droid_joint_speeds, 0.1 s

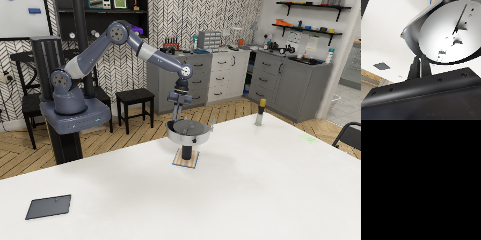R joints -44 56 57 -19 76 83, 507 335 243, 13 -32 -94, 56 81 -20, 6. Torso joints 586. Base. Camera 1276 -364 776, -64 61 -46, 67 74 5

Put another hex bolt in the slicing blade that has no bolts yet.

[-0.23, 0.33, -0.73, 0.00, 0.21, 0.71, 1.00, 0.000, 0.000, 0.000, 0.00]
